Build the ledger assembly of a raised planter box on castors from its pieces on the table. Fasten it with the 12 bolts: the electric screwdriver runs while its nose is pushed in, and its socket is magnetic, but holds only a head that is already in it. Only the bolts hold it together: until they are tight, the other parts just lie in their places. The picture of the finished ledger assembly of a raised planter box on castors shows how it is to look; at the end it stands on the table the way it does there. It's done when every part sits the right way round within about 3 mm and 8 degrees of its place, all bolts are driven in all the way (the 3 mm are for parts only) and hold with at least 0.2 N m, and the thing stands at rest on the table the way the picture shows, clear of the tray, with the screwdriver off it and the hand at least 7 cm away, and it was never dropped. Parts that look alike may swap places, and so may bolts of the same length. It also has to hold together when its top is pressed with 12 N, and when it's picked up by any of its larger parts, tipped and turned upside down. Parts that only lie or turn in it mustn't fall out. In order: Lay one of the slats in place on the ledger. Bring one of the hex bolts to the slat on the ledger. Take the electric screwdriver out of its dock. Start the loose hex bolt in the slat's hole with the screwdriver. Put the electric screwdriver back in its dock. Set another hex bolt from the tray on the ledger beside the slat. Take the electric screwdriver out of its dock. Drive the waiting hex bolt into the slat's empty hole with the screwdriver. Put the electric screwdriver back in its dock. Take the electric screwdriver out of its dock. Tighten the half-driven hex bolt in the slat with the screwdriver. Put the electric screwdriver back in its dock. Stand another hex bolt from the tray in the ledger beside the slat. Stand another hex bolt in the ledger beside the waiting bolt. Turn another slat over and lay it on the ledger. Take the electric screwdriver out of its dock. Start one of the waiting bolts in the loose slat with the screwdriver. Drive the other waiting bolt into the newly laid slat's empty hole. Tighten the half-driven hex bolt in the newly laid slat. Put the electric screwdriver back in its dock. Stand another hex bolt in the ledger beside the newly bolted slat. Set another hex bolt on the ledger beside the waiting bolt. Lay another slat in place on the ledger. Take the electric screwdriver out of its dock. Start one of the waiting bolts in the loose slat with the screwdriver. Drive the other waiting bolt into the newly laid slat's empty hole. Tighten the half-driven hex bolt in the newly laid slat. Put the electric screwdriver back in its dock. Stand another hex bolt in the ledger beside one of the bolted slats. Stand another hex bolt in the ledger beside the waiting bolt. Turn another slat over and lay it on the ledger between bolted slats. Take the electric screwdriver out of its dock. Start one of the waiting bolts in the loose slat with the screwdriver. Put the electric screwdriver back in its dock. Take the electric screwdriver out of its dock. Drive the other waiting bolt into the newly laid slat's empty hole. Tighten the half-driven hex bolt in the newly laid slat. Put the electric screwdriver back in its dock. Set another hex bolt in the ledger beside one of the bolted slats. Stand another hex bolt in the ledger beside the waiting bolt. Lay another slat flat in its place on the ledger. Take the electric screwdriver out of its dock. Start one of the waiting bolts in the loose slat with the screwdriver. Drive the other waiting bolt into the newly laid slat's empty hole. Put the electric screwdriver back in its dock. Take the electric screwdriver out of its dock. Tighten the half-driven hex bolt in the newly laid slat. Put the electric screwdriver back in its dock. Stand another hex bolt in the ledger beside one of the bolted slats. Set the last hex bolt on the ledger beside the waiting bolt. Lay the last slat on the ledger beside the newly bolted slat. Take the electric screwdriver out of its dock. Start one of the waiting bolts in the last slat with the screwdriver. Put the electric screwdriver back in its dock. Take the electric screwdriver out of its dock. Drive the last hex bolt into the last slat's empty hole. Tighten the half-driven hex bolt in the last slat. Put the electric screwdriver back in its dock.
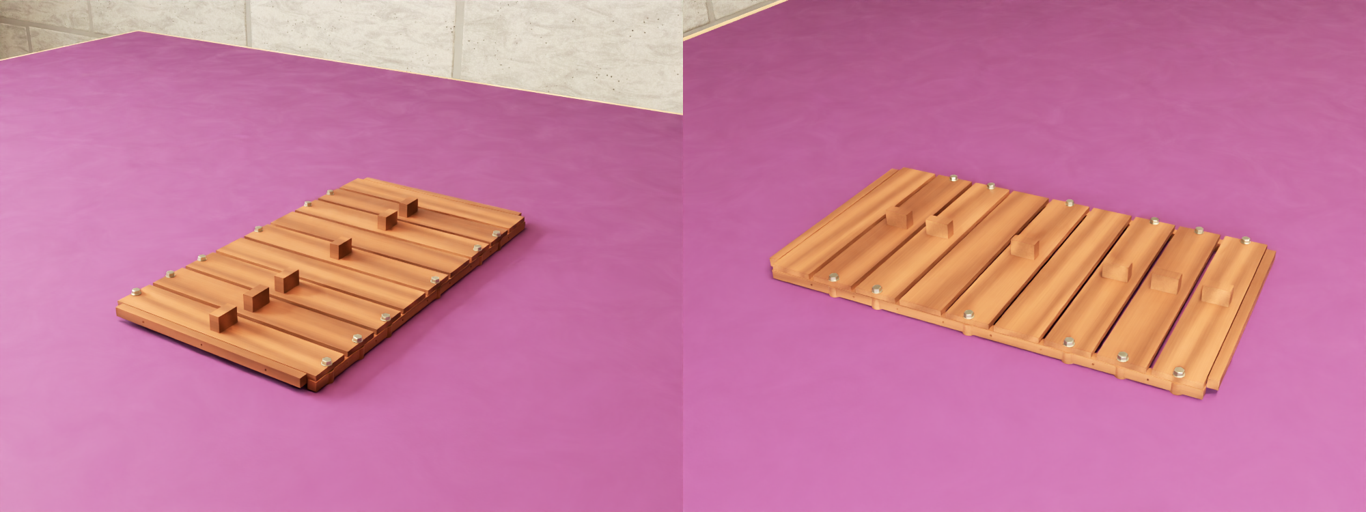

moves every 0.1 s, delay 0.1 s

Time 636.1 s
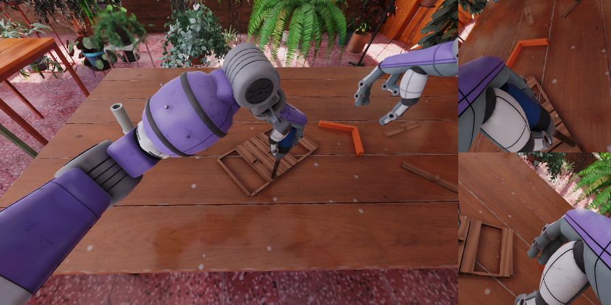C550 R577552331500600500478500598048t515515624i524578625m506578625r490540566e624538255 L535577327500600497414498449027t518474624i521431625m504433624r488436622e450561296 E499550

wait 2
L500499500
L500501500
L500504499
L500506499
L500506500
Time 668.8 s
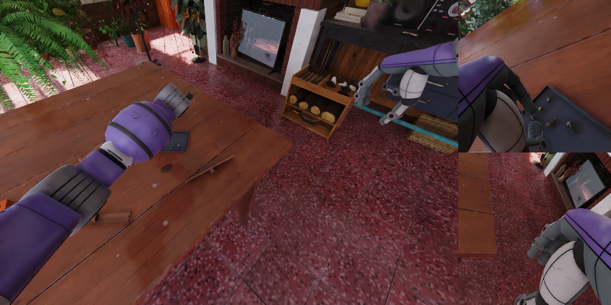C550 R577552331500600500478500598048t515515624i524578625m506578625r490540566e624538255 L440610367492600503594509467004t518467606i518439608m506457575r490460566e435568288 E499550

L501504503
L502504503
L501503503
L501503502501499500500
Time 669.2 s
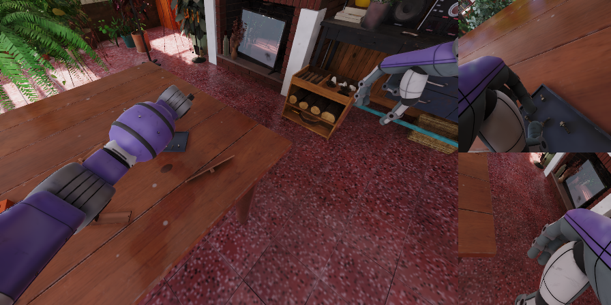C550 R577552331500600500478500598048t515515624i524578625m506578625r490540566e624538255 L440611368492600503594509468004t518467606i518439608m506457575r490460566e436568289 E499550

L501504502
L501504502
L501504502
L500505501
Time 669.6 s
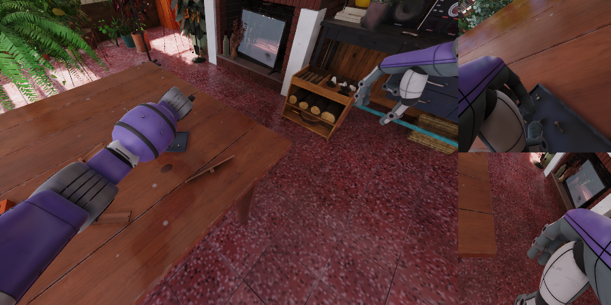C550 R577552331500600500478500598048t515515624i524578625m506578625r490540566e624538255 L441613369492600503595509469004t518467606i518439608m506457575r490460566e438568290 E499550

L500505500
L500505500
L500505500
L500504500
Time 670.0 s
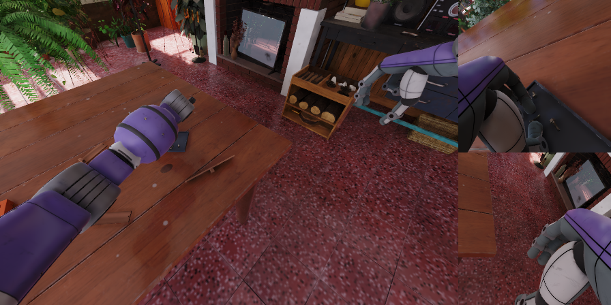C550 R577552331500600500478500598048t515515624i524578625m506578625r490540566e624538255 L441615369492600503594509469004t517467606i518439608m506457575r490460566e439568290 E499550

L500500500
hold
Lt500501501
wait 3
Lt500498501i500502500
L499502500t500498500i500502499m500500499
L498504500499500500500t500497499i500504499m500500497r500500497
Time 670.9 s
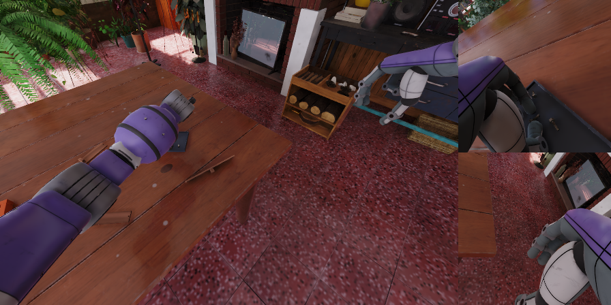C550 R577552331500600500478500598048t515515624i524578625m506578625r490540566e624538255 L441615369492600504594509469003t517466606i518440608m506457575r490460566e439568290 E499550

L498505500t501496498i501504498m500500497
Lm500500497r500500497
Li500502499m500500497r500500497
Lt500499501m500500497
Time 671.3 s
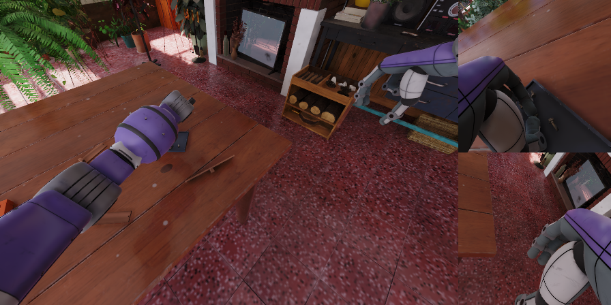C550 R577552331500600500478500598048t515515624i524578625m506578625r490540566e624538255 L440616369492600503595509468000t518462604i519444606m506457571r490460563e439568290 E499550

Lt500499501i500502500m500500497r500500497
Lt500499501m500500497r500499497
Lm500500497
Lt500498500i500502500m500500497r500499497
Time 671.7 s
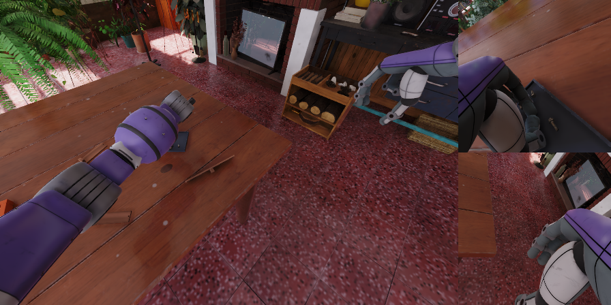C550 R577552331500600500478500598048t515515624i524578625m506578625r490540566e624538255 L440616369492600503595509468000t518460604i519446606m506457567r490459559e439568290 E499550

L500501500m500500497r500499498
Lm500499498r500499498
L500500500t500498500i500502500r500499499
Lm500499499
L500499500m500499499
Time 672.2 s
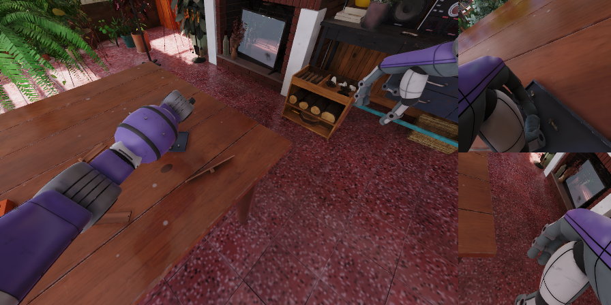C550 R577552331500600500478500598048t515515624i524578625m506578625r490540566e624538255 L440616369492600503595509469000t518460604i519446606m506456563r490458556e439568290 E499550

Lt500497499i500503499
L499498500
hold
L500496500i501503498
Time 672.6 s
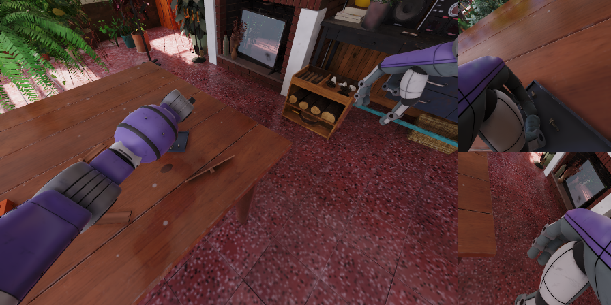C550 R577552331500600500478500598048t515515624i524578625m506578625r490540566e624538255 L440615369492600503595509469000t518460605i519446607m506455563r490457556e439568290 E499550

L500495501
L500493501
L500493500
L500492499
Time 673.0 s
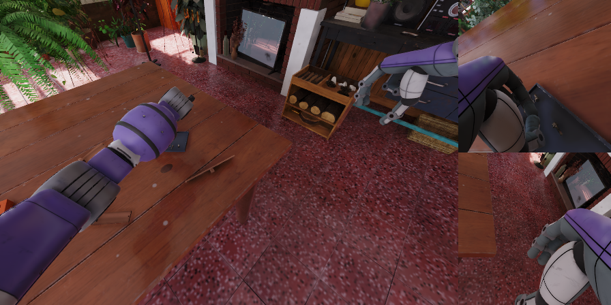C550 R577552331500600500478500598048t515515624i524578625m506578625r490540566e624538255 L440613369492600503594509468000t518460605i519446607m506455563r490457556e438567290 E499550

L500492499
hold
hold
hold
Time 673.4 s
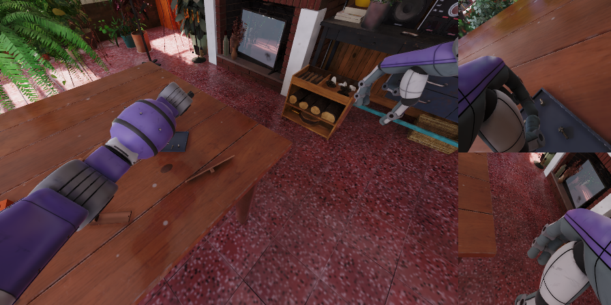C550 R577552331500600500478500598048t515515624i524578625m506578625r490540566e624538255 L440610369492600503594509468000t518460605i519446607m506455563r490457556e438567290 E499550

L501500500
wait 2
L500498500
L501492499500502500500t501497499
L505486498500504500500
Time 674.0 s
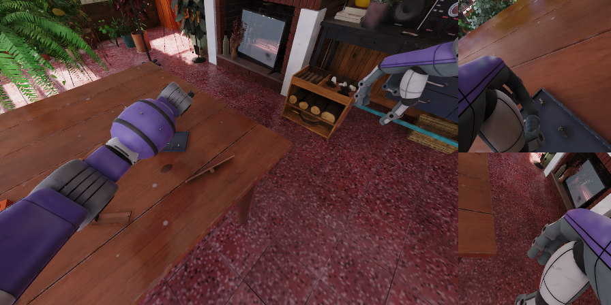C550 R577552331500600500478500598048t515515624i524578625m506578625r490540566e624538255 L440610369492600503595509468000t518460605i519446607m506455563r490457556e438567290 E499550

L512488497500510500500
L519493497500516500500
L523496497499519500500
L524496497499518500500
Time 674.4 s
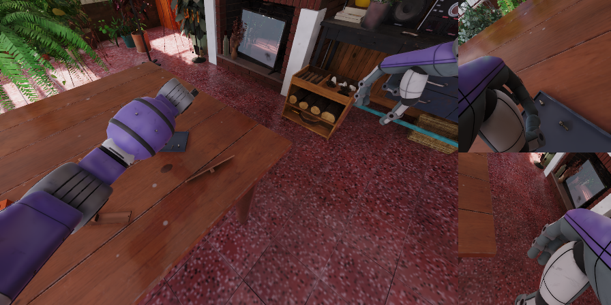C550 R577552331500600500478500598048t515515624i524578625m506578625r490540566e624538255 L445605368492600504589509455000t518460605i520446607m506455563r490457556e435568289 E499550

L524497496500518500500
L523496496500518500500e491501496
L522495497500519500500
L522495497499519499500
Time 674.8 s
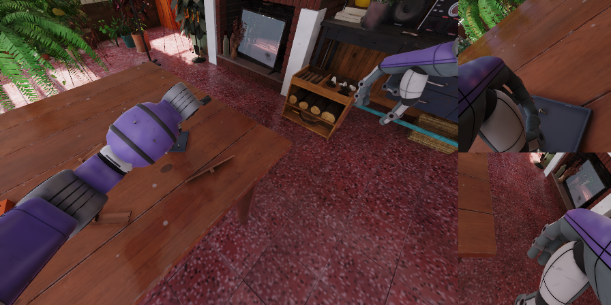C550 R577552331500600500478500598048t515515624i524578625m506578625r490540566e624538255 L456603366493600506573509433000t518460605i520446607m506455563r490457556e432569287 E499550

L523496496499519499500
L523496496500519500500
L523497496500519500500
L522498496500518499500
